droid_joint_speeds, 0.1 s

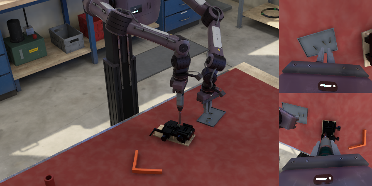R joints 94 14 -120 84 -61 6 -55, 500 -62 208, 1 0 -100, 58 -82 1, 34. L joints 55 22 -86 62 -65 -23 -59, 493 127 56, 0 0 -100, -4 -100 0, 9. Torso joints 875. Base. Camera 1619 -1061 1263, -68 47 -56, 59 80 -5

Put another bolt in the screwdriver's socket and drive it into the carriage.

[-0.04, -0.04, -0.02, -0.08, 0.03, 0.00, -0.03, 1.00, 0.00, -0.01, 0.00, -0.02, 0.00, 0.01, -0.01, 0.91, 0.000, 0.000, 0.000, 0.00]
